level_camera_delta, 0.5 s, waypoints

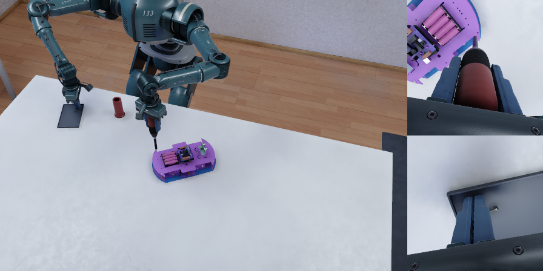R -576 1363 1407, 0 100 0, 3 0 -100, 1. L -192 1186 1120, 1 100 1, -83 0 56, 35. Base. Camera 1378, 0 74 67, 100 0 0

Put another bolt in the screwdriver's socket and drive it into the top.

R500501502500500500499 L500499500500500500465 B500500500
